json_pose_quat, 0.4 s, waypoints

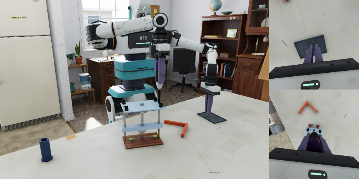R 524 -130 306, 0 0 -100, 96 -28 0, 37. L 452 279 42, 0 0 -100, -98 17 0, 8. Base. Camera 1287 -646 542, -85 43 -29, 46 89 -2
{"right": {"position": [0.524, -0.130, 0.306], "rotation": [0.001, 0.801, 0.599, 0.000], "gripper": 0.037}, "left": {"position": [0.452, 0.279, 0.042], "rotation": [0.001, 0.643, -0.766, 0.000], "gripper": 0.008}, "base": [0.000, 0.000, 0.000]}

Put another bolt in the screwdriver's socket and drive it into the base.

{"right": {"position": [0.525, -0.130, 0.299], "rotation": [0.000, 0.801, 0.599, 0.000], "gripper": 0.027}, "left": {"gripper": 0.018}}
